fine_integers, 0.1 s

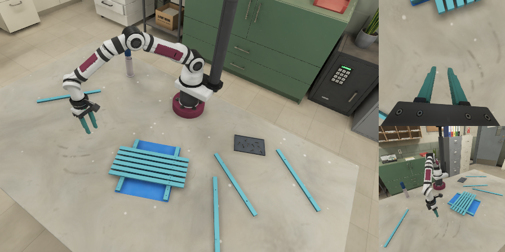R 431 -239 60, 0 11 -99, 100 2 1, 30. Camera 809 435 902, -59 -30 -75, -54 84 9
43063,-23931,6005,-21483,-21838,-1274,2953

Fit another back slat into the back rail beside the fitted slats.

42621,-27970,5924,-24567,-17945,-2104,2953
